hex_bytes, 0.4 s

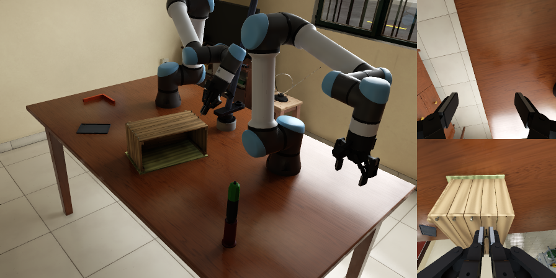R 16 667 1442, -45 86 -23, 48 1 -88, 7. L 457 616 909, 0 100 1, -50 -1 87, 84. Camera 1638, 2 49 87, 100 -4 0

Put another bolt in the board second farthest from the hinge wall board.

88782A8877FA7ED7B9E937FF7FF800800800800056
